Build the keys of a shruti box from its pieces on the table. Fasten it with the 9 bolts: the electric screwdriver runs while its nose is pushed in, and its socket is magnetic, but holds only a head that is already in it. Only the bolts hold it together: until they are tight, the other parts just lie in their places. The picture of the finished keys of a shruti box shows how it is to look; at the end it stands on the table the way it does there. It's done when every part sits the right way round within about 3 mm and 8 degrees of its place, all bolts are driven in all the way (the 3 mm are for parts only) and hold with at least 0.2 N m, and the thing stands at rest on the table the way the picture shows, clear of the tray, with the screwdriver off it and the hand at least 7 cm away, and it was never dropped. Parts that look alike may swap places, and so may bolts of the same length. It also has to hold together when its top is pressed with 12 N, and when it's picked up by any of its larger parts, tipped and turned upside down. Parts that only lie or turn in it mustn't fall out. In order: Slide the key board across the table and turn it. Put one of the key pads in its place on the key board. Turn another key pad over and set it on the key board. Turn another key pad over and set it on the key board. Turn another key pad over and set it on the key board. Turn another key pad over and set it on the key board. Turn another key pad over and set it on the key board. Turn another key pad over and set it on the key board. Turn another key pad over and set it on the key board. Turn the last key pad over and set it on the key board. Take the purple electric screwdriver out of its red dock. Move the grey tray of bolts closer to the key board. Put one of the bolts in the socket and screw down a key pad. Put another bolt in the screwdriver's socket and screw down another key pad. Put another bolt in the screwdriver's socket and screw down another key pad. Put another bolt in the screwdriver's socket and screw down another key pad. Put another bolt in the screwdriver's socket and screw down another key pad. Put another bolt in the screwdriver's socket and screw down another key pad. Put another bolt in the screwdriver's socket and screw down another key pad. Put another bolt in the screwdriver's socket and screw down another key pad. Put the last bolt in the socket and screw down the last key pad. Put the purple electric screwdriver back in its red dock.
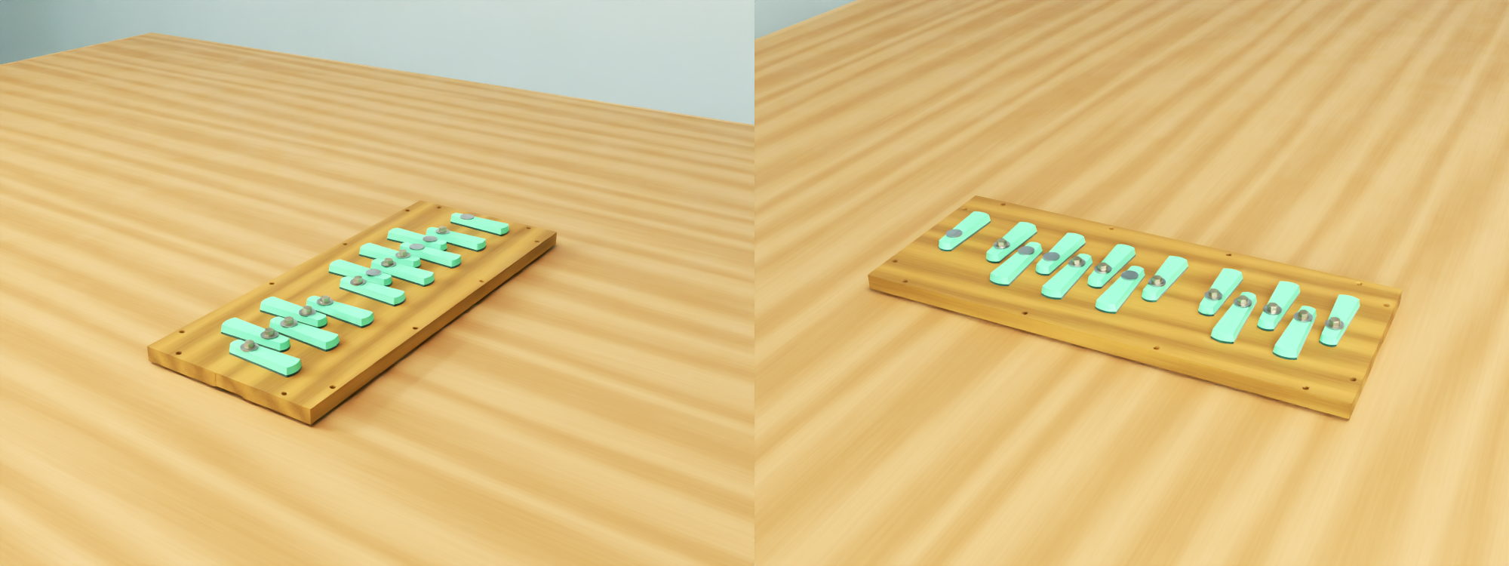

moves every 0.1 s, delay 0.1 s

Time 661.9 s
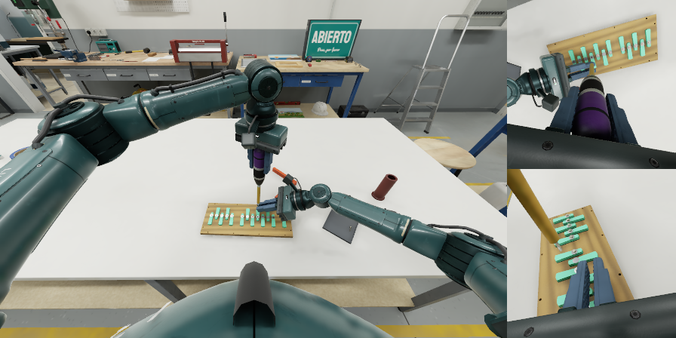C542 R507637343415550515517500599007e602589282 L508585337501600502412499547033e437543311 E500542

R499507500 L500523501500482500500
R499504499 L500524500500483500500
L500522499500487500500
L499517498500492500500
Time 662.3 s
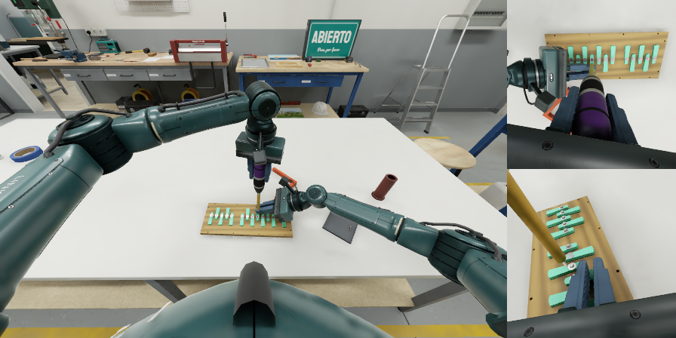C542 R506639343415551515517500599007e601590282 L508597337500600502402500521033e437549311 E500542

L500510499500496500500
L500505500
hold
hold
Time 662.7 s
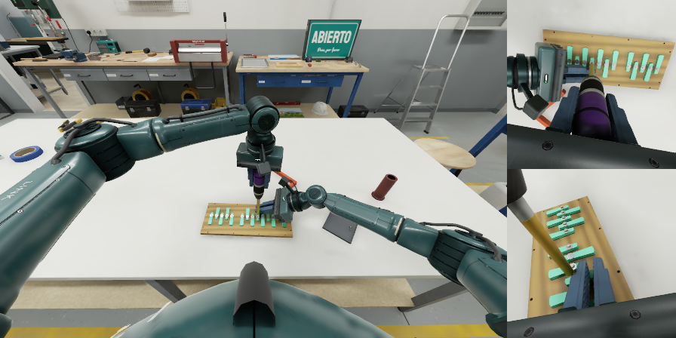C542 R506639343415551515517500599007e601590282 L508600337500600502402500518033e437551311 E500542

hold
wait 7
L500500500
L499501501
L499502501
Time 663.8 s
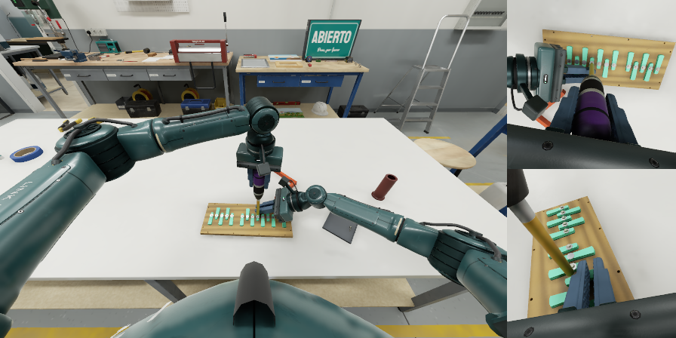C542 R506639343415551515517500599007e601590282 L508600337500600502402500518033e437551311 E500542

L499502500
L500501500
L500502500
L500501499
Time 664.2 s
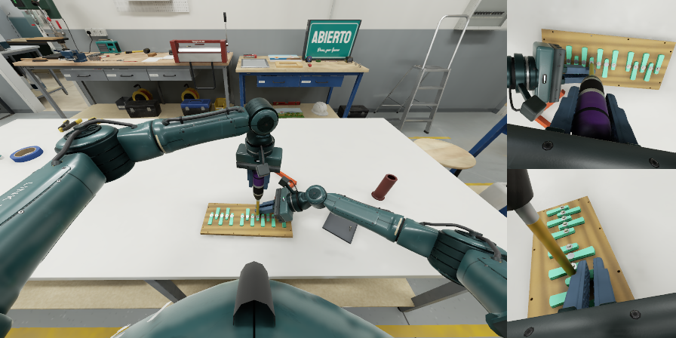C542 R506639343415551515517500599007e601590282 L508601337500600502402500518033e437551311 E500542

L501501499
hold
L502500500
L501500501
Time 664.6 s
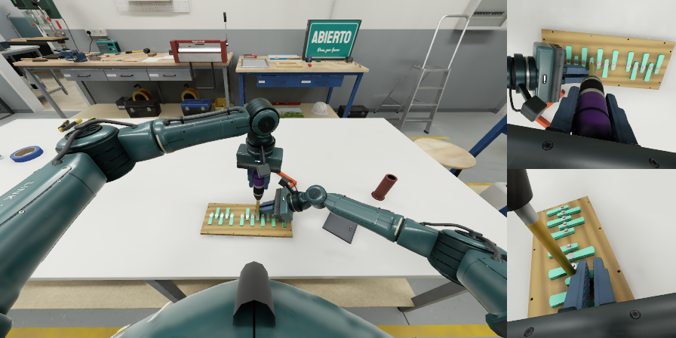C542 R506639343415551515517500599007e601590282 L508601337500600503402499518033e437551311 E500542

hold
L499498501
L499498500
L500499500
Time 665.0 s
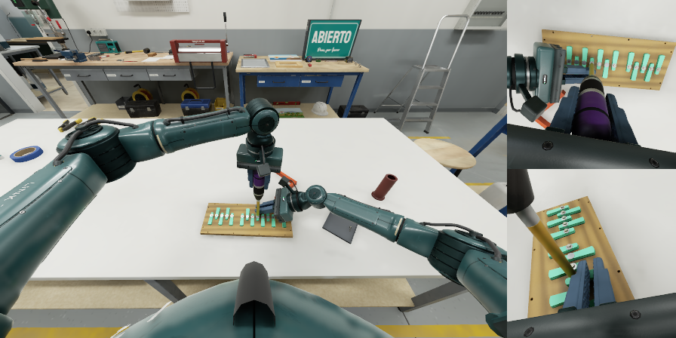C542 R506639343415551515517500599007e601590282 L508601337500600502402500518033e437551311 E500542

L500500500
L500501500
L500500500
hold
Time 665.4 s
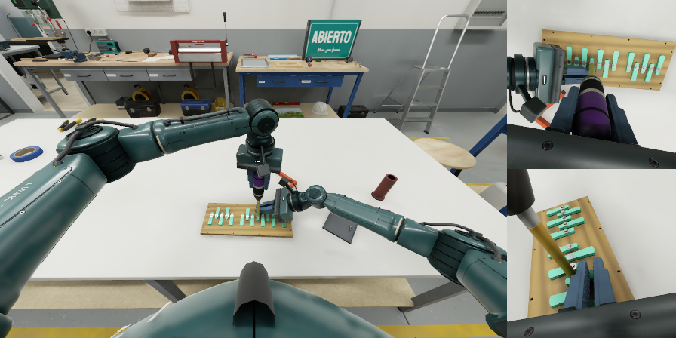C542 R506639343415551515517500599007e601590282 L508601337500600502402500518033e437552311 E500542

L500499500
L500500500
hold
L500500500
L500500500
hold
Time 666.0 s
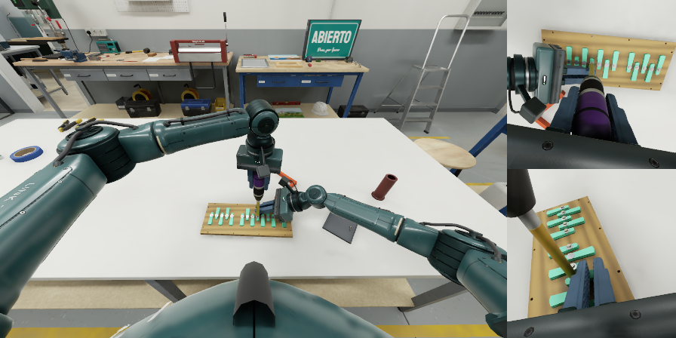C542 R506639343415551515517500599007e601590282 L508602337500600502402500518033e437552311 E500542

L500500500
hold
L500500500
hold
L500500500
L500500500
L500500500
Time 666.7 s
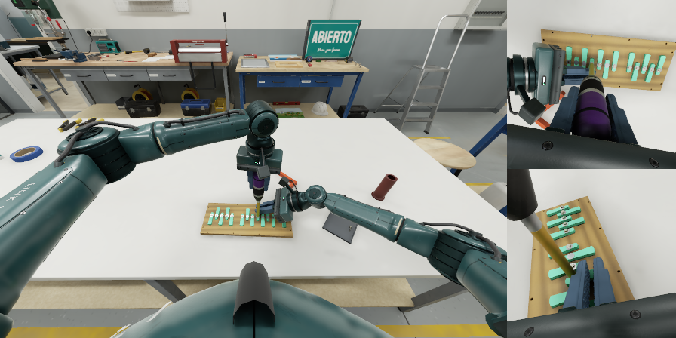C542 R506639343415551515517500599007e601590282 L508602337500600502402500518033e437552311 E500542

L500500500
L500501500
hold
hold
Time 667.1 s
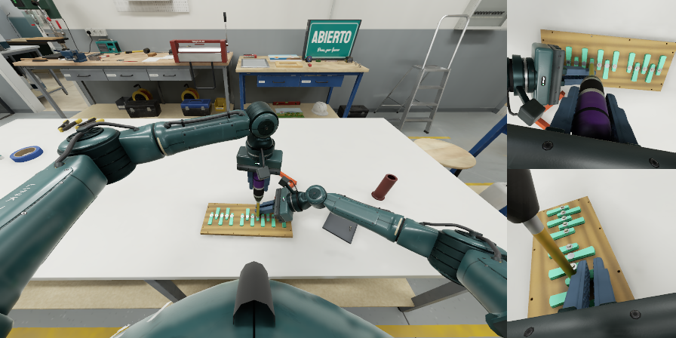C542 R506639343415551515517500599007e601590282 L508603337500600502402500518033e437552311 E500542

hold
hold
L500500500
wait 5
Le519570487
hold
L497503502
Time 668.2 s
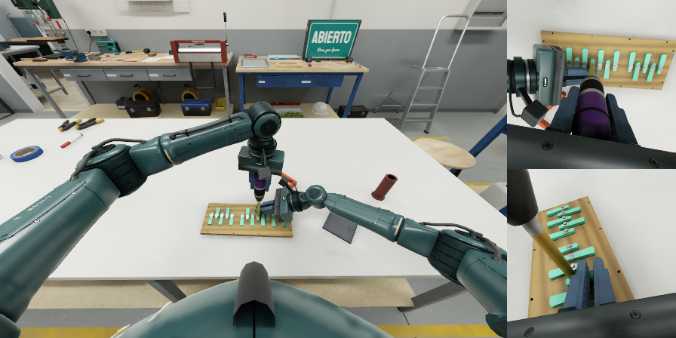C542 R506639343415551515517500599007e601590282 L508603337499600503402498518033e441568308 E500542

L498500501
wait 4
L500501500
L500502500
L500503500
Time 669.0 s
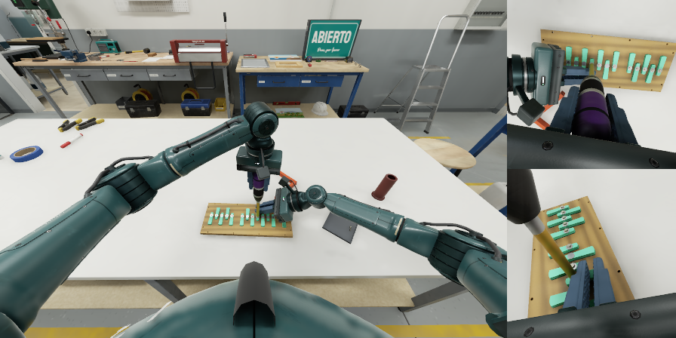C542 R506639343415551515517500599007e601590282 L508603337500600502402500518033e441570307 E500542

L500504501
L500504501
L500504500
hold
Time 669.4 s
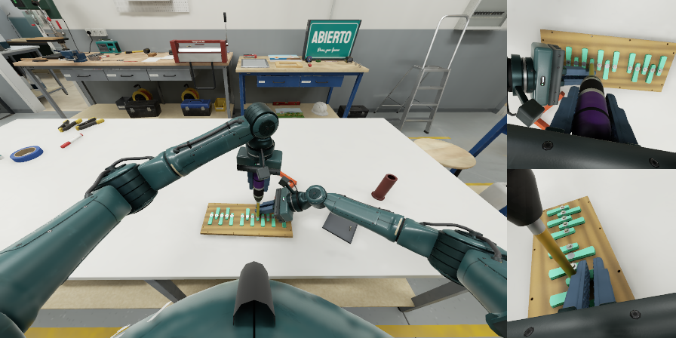C542 R506639343415551515517500599007e601590282 L508603337500600502402500518033e441570307 E500542

L499504500
hold
L499504501
L500505501
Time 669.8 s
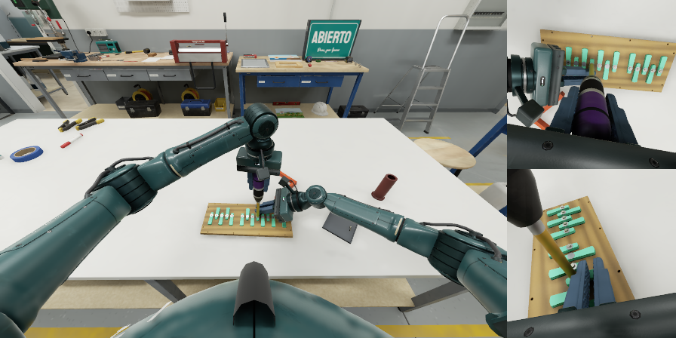C542 R506639343415551515517500599007e601590282 L508604337500600502402500518033e441570307 E500542

hold
hold
hold
hold
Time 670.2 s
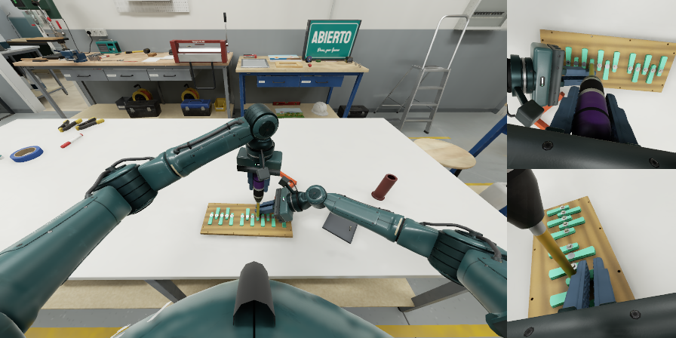C542 R506639343415551515517500599007e601590282 L508604337500600502402500518033e441570307 E500542

hold
L499505500
hold
hold
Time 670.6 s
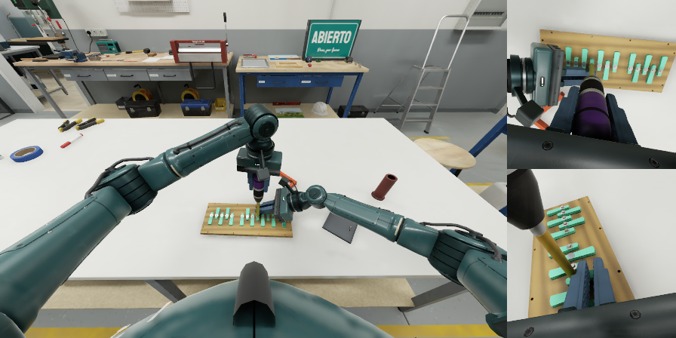C542 R506639343415551515517500599007e601590282 L508604337500600502402500518033e441571307 E500542

hold
hold
L500505501
hold
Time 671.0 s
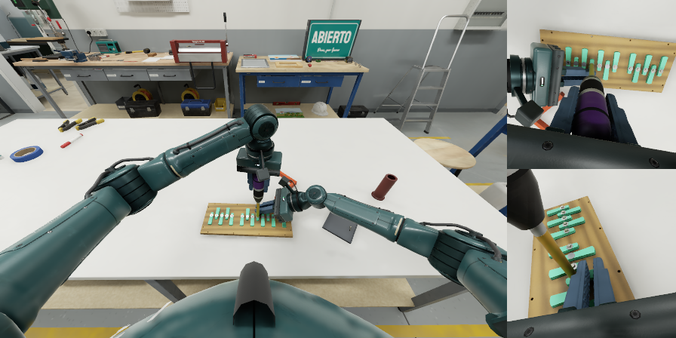C542 R506639343415551515517500599007e601590282 L508604337500600502402500518033e441571307 E500542

hold
hold
hold
L499505500
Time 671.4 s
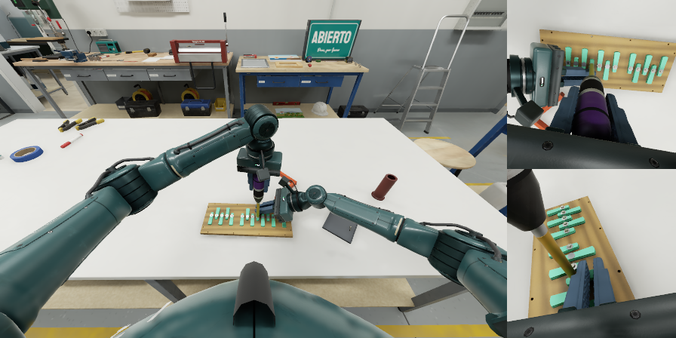C542 R506639343415551515517500599007e601590282 L508604337500600502402500518033e441571307 E500542

hold
hold
hold
hold
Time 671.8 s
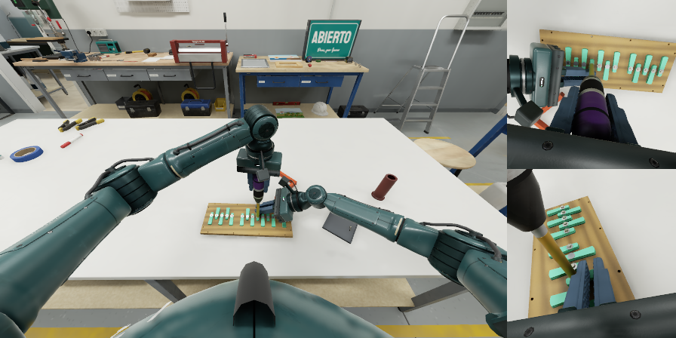C542 R506639343415551515517500599007e601590282 L508604337500600502402500518033e441571307 E500542

L500505501
hold
hold
hold
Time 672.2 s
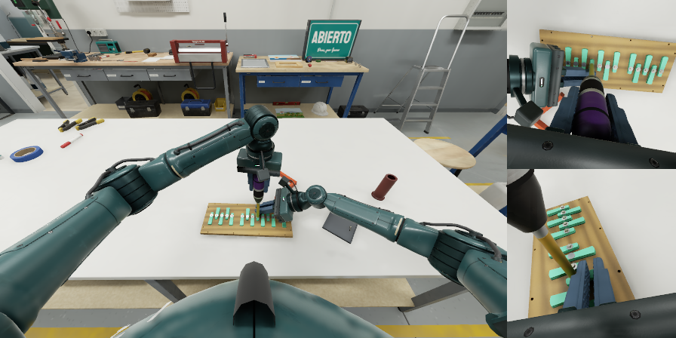C542 R506639343415551515517500599007e601590282 L508605337500600502402500518033e441571307 E500542

L499505500
hold
hold
hold
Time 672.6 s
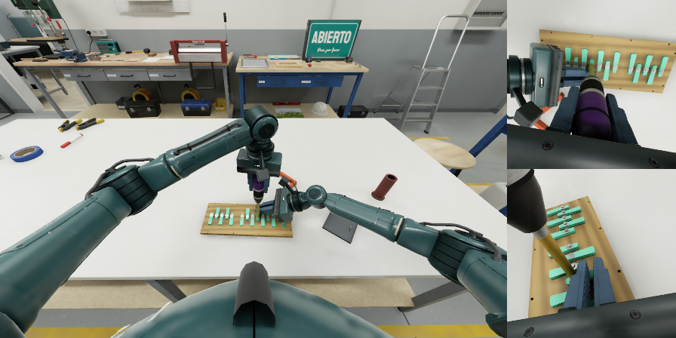C542 R506639343415551515517500599007e601590282 L508605337500600502402500518033e441571307 E500542

hold
L500505501
hold
L500505500
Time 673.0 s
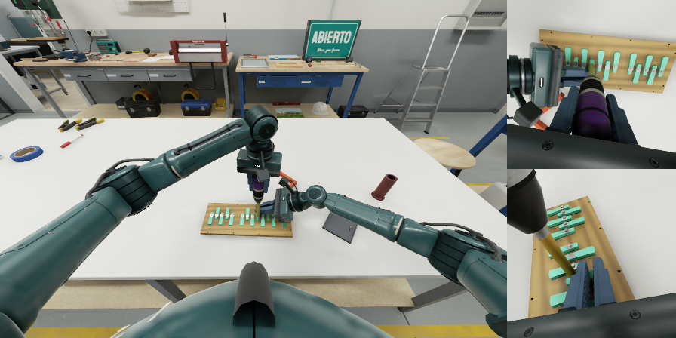C542 R506639343415551515517500599007e601590282 L508605337500600502402500518033e441571307 E500542

hold
hold
hold
hold
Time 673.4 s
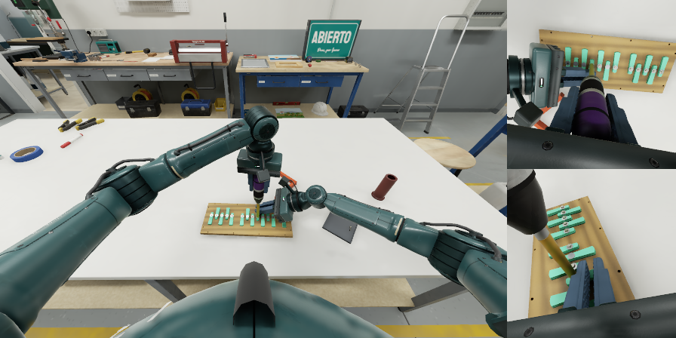C542 R506639343415551515517500599007e601590282 L508605337500600502401500517033e441571307 E500542

L499505500
hold
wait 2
L500505501
hold
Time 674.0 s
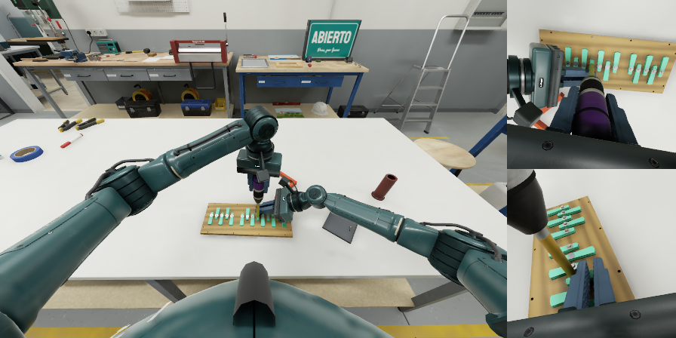C542 R506639343415551515517500599007e601590282 L508605337500600502402500518033e441571307 E500542

hold
Le521540483
hold
hold
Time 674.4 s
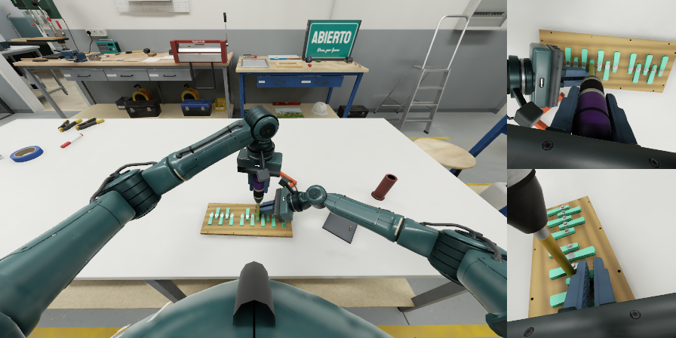C542 R506639343415551515517500599007e601590282 L508605337500600502402499517032e447580303 E500542

hold
L499505500
hold
hold
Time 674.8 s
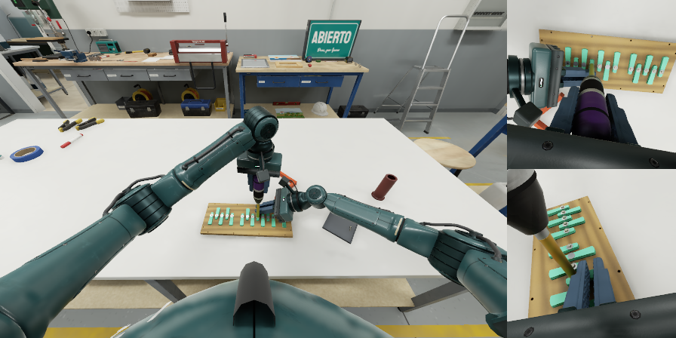C542 R506639343415551515517500599007e601590282 L508605337500600502402500518033e447581303 E500542

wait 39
R500502501 L499504500
R501503501 L499503500e497498501
L499500500
L499498500e496493504
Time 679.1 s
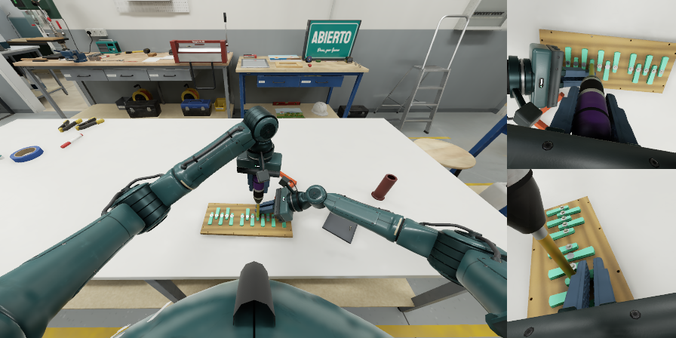C542 R506639344415551515517500599007e601590282 L508604337500600502402500517033e446580304 E500542

L500495500500500501500
L500491500e498488505
L500483500e497482507
L501478501500501500500e497478508
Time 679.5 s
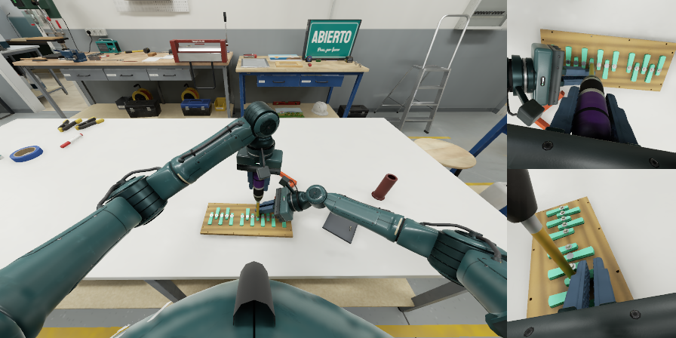C542 R506639344415551515517500599007e601590282 L508601337500600503402499518033e445574306 E500542

R500500499 L502474501500502500500e497473509
R500496499 L503471500500503500500e497468510
R502489499502499498500 L504470500500503500500e497465509
R506482499505497497516 L505470500500504500500e499464507
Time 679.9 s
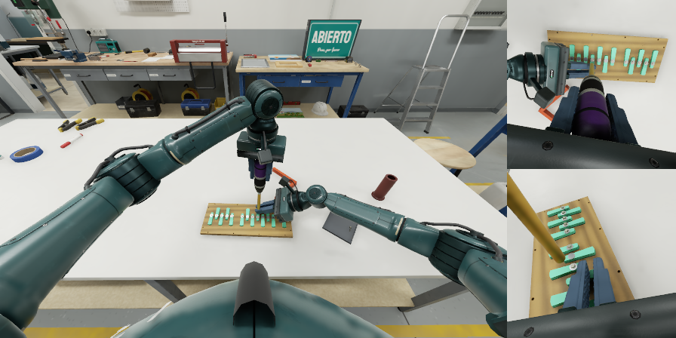C542 R507637343416552515516498599007e603589282 L509589337500600503402499522033e444561310 E500542

R514485497510492493500 L506470499500504500500e501466505
R522493495517487488500 L508473498500504499500e504469504
R527498494521482486500e517482499 L513480499500505500500e508474502
R530500495523479484500 L519489499500505500500e514478501
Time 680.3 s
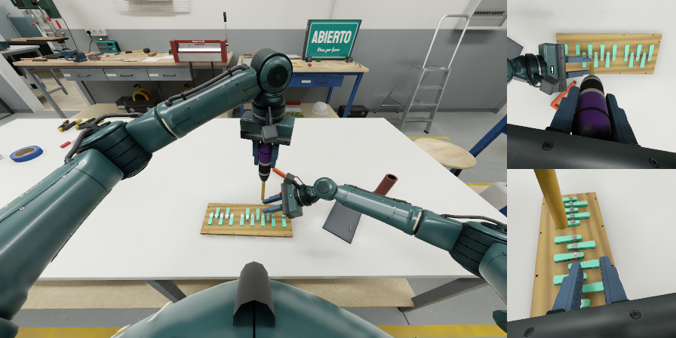C542 R517633341424563513491470595023e609581282 L514577336500600502404499529033e446547312 E500542

R532501495523477483500 L521500499500504500500e514484500
R532502493522476483500e514487495 L518510499500504500500e512490499
R531502493521475484500 L513513500
R532501494519474484500 L507511500501502499500
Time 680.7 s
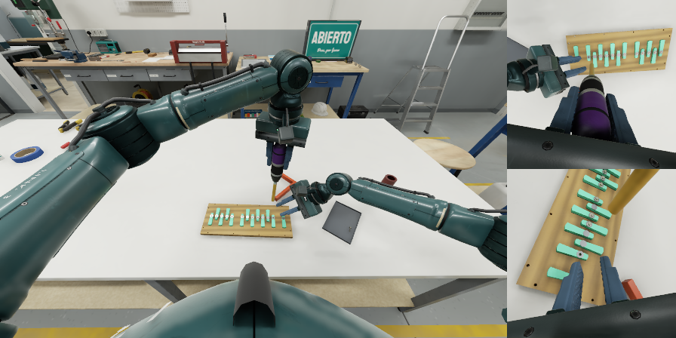C542 R530634338436576511454450574023e616574280 L521580336500600502406499534033e451543311 E500542

R533499495518473485500 L503506500
R533501494517472485500 L501502500500500500500
R533501494516471484500
R533501494514470484500
